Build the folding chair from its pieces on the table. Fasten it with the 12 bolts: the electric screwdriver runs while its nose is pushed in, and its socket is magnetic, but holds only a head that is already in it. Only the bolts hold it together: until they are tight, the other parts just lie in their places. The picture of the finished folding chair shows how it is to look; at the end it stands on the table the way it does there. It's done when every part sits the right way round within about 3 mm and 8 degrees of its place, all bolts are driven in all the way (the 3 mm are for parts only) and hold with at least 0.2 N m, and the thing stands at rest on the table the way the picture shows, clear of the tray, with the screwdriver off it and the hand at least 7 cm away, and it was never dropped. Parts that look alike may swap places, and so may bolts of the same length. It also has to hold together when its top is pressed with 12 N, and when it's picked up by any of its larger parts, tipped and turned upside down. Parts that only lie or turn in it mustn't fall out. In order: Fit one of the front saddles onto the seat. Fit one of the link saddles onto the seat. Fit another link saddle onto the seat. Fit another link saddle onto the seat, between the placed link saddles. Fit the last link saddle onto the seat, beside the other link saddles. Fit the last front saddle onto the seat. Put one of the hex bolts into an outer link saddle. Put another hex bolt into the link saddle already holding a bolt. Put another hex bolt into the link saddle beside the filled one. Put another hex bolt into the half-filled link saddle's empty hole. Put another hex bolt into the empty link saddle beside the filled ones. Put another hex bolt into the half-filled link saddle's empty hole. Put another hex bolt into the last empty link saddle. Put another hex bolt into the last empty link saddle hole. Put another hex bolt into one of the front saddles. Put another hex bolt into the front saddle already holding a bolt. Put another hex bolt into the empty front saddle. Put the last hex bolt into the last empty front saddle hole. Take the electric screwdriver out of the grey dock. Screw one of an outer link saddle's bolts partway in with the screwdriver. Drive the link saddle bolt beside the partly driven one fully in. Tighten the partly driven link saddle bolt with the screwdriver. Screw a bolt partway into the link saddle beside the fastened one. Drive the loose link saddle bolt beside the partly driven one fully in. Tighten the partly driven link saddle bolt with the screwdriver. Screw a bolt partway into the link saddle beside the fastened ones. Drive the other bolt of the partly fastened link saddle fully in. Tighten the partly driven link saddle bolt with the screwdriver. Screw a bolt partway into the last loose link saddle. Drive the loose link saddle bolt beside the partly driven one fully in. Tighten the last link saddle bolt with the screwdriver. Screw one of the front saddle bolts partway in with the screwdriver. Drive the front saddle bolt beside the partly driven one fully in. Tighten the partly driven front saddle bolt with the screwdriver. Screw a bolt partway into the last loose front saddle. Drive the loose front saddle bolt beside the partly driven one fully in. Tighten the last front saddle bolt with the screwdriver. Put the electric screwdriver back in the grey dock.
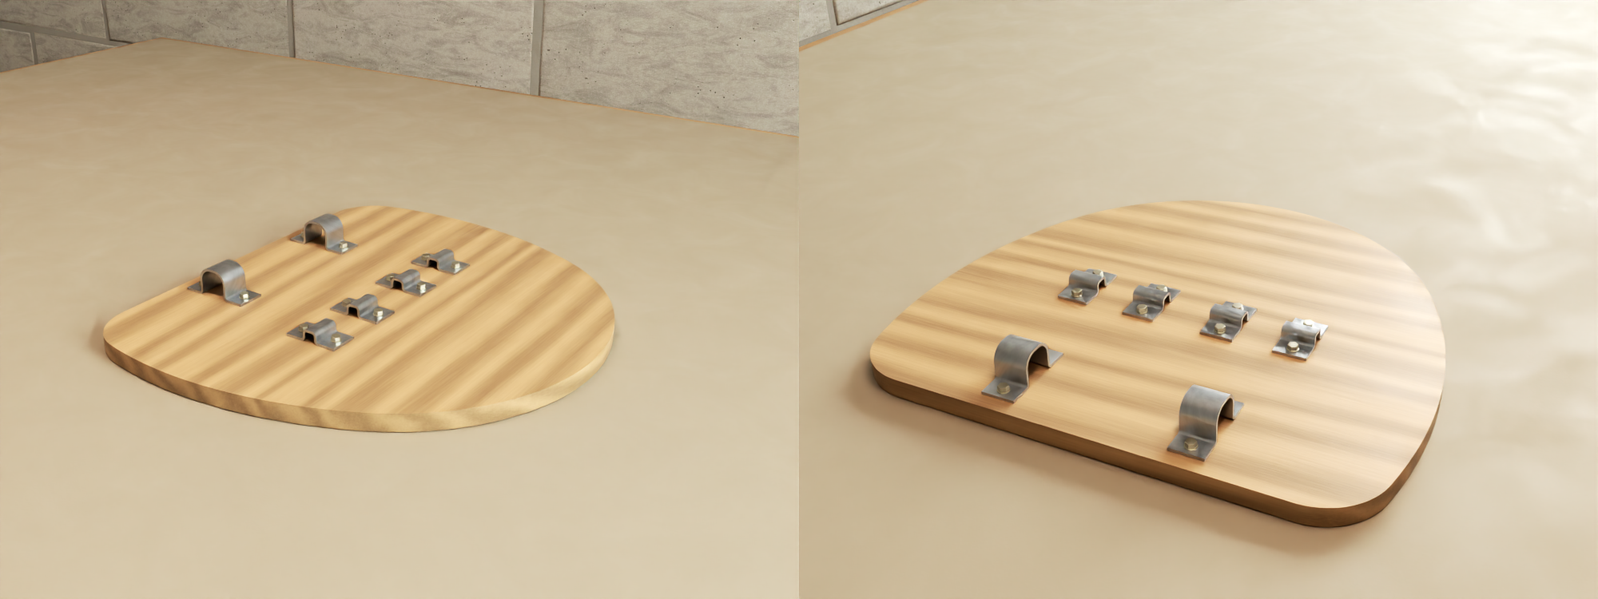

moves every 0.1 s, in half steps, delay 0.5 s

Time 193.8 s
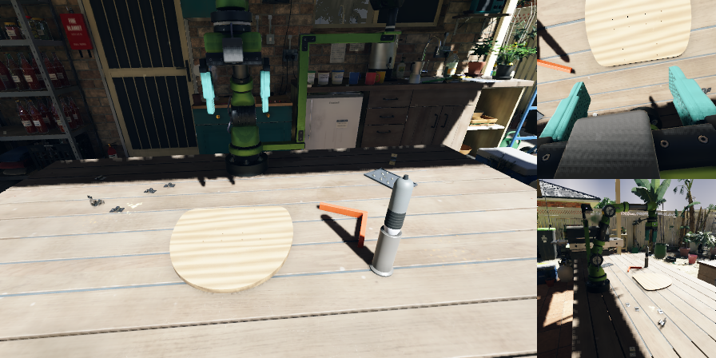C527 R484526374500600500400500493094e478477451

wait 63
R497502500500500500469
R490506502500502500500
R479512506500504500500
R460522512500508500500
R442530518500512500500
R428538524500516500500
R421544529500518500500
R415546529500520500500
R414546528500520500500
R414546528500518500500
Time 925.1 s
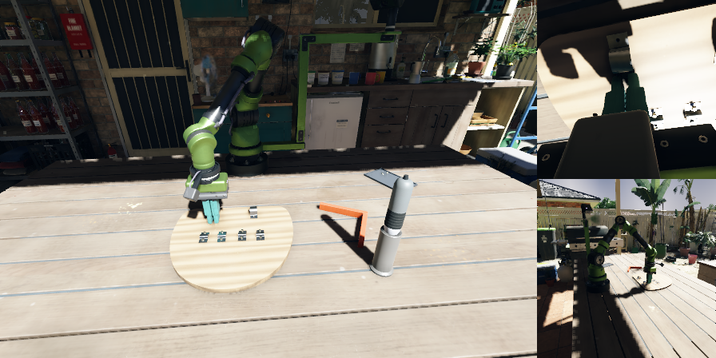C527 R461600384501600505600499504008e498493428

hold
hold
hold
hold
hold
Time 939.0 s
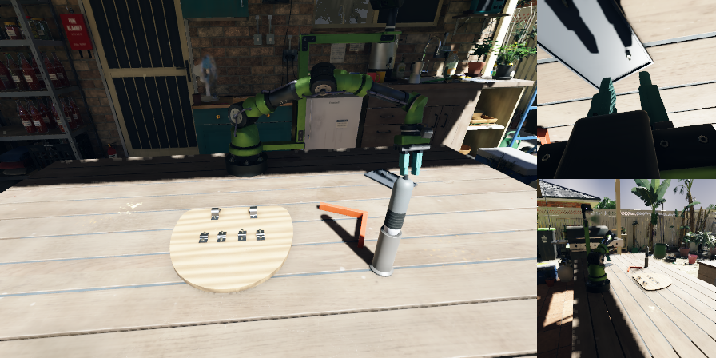C527 R616596434503596474599500512030e540522440

hold
hold
hold
hold
hold
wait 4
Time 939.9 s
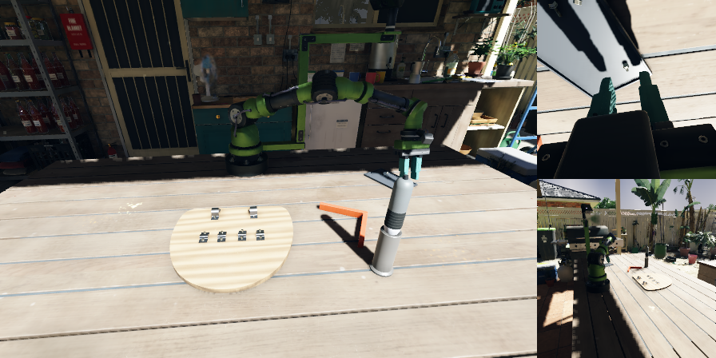C527 R617599434503597474599500513030e540524439

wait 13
R500500500500500500493
R500502500500502500500
R502502501500504500500
R502502501500504500493
R502504501500504500493
R502508501500504500493
R502510501
R500510500
R500510500
R500512500
R500512500
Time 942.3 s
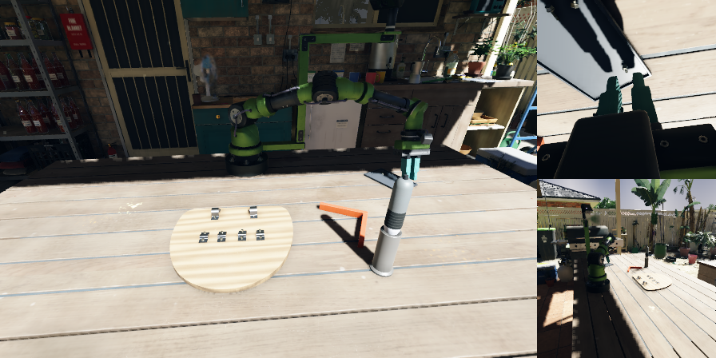C527 R617599434502597474600500510012e541525440

R500508500
R500506500
R500500500
hold
hold
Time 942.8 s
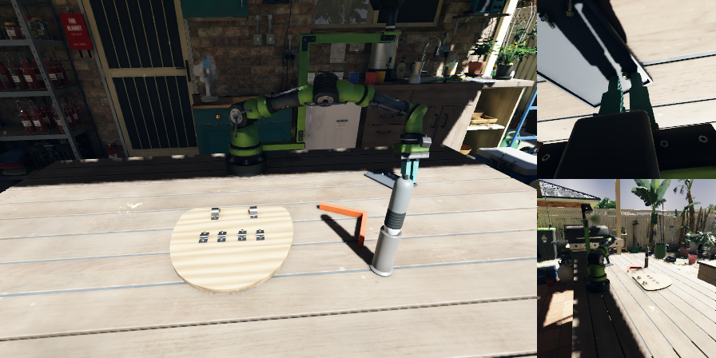C527 R617602434502597474600500509012e541527440

hold
hold
hold
R500500500500500500497
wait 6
R500500500500500500497
hold
hold
hold
hold
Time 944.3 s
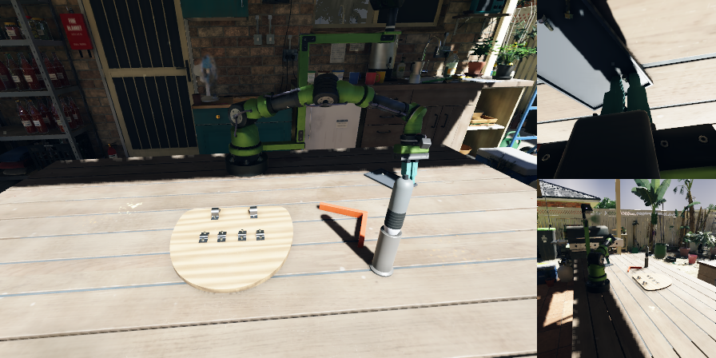C527 R617603434502597474600500509008e541527440

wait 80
R500494500
R500486500
R498472499
R497462495498500499500
R486458482494498500500
R471460469489494501500
R452472452483492501500
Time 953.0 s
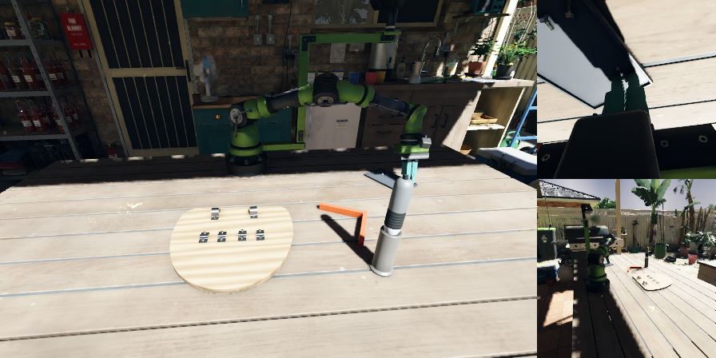C527 R617601434502597474600500509006e541526440

R436484436479490500500
R427494428474488499500
R422496426473488497500e436450470
R418498430474488499500
R418498436477486499500
